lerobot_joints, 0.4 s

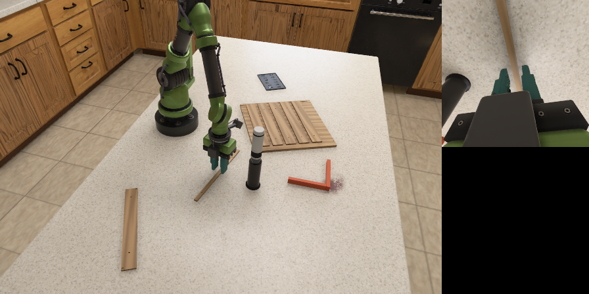R joints 26 22 -16 127 2 37 42, 243 -211 28, 0 0 -100, -97 23 0, 24. Camera 465 -931 772, -22 72 -66, 95 30 1
{"j1.pos": 26.2, "j2.pos": 21.8, "j3.pos": -16.5, "j4.pos": 127.5, "j5.pos": 2.2, "j6.pos": 37.4, "j7.pos": 42.4, "grip.pos": 26}

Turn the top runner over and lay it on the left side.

{"j1.pos": 26.9, "j2.pos": 22.3, "j3.pos": -16.5, "j4.pos": 127.3, "j5.pos": 2.5, "j6.pos": 36.9, "j7.pos": 41.7, "grip.pos": 26}
